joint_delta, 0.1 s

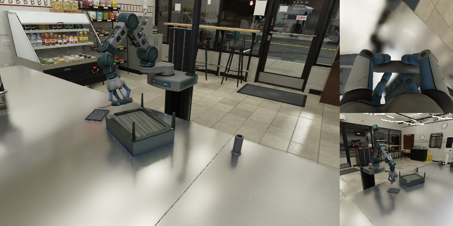R joints 14 -10 32 112 -20 48 -66, 529 25 845, -22 24 -94, 27 95 18, 45, tips 0 -33 155, 31 0 154, 0 31 154, -31 0 154. Torso joints 584. Base. Camera 1423 970 1358, -76 -50 -41, -57 82 5

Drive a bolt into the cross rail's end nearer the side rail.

R485498528452515560507485t501510496i470509483m510471485r519510491 B500500500
